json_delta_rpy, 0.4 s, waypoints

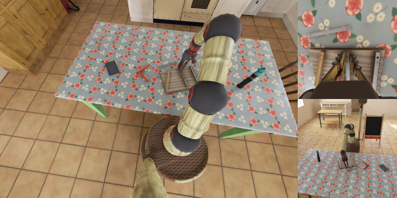R 569 -306 805, 2 18 -98, -9 -98 -18, 18. Base. Camera 34 168 1623, 38 -13 -92, -31 -95 0

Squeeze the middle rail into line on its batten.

{"arm": {"position": {"x": 0.1, "y": 0.2, "z": 0.1}, "rotation": {"roll": 0.2, "pitch": -0.1, "yaw": 0.0}, "grip": 0.10}, "base": {"forward": -0.1, "left": -0.1, "turn_left": 0.0}}
